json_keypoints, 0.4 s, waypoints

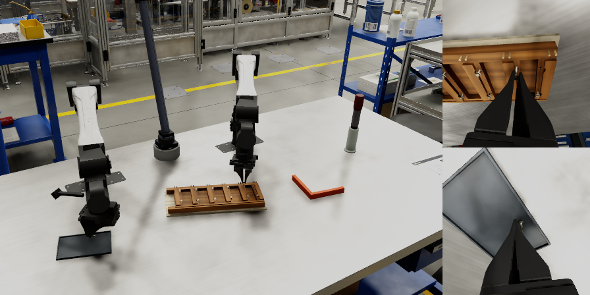R 342 -412 22, 1 -1 -100, -76 65 -1, 0. L 364 114 53, 20 -13 -97, 63 78 3, 6. Camera 1417 -640 873, -75 47 -48, 52 85 2
{"right": {"points": [341.1, -411.1, 141.9, 349.6, -418.2, 22.0, 334.4, -405.3, 21.9]}, "left": {"points": [339.6, 129.4, 169.8, 371.7, 124.2, 53.6, 355.4, 103.9, 52.9]}}

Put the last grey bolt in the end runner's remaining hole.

{"right": {"points": [344.1, -415.5, 144.4, 352.7, -422.8, 24.5, 337.1, -409.5, 24.3]}, "left": {"points": [343.7, 126.8, 169.9, 374.5, 120.5, 53.6, 360.2, 102.7, 53.0]}}
